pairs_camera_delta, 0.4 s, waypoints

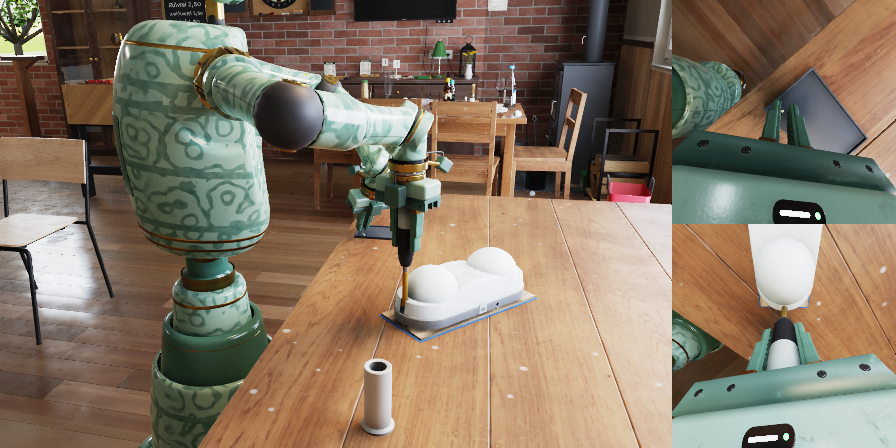R 128 33 1045, 2 95 32, 72 21 -66, 30. L 73 4 1574, -17 72 68, 92 -13 37, 11. Base. Camera 542, -2 -95 -32

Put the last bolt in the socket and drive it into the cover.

R: position x=+0 y=-1 z=+1 grip=-30 | L: position x=+1 y=+11 z=+4 rotation rx=+1.4 ry=+0.1 rz=+0.1 | base forward=+0 left=+0 turn_left=+0.0
